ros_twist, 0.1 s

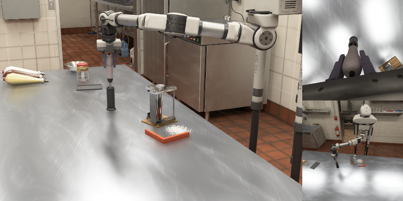R 785 -416 223, -2 -10 -100, -99 17 0, 35. Base. Camera 1286 1445 648, -34 -89 -30, -93 36 -1

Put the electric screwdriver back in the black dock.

twist: {linear: {x: 0.002, y: 0.002, z: -0.056}, angular: {x: 0.00, y: 0.00, z: 0.00}}
gripper: {position: 0.025}
cmd_vel: {linear: {x: 0.000, y: 0.000}, angular: {z: 0.00}}
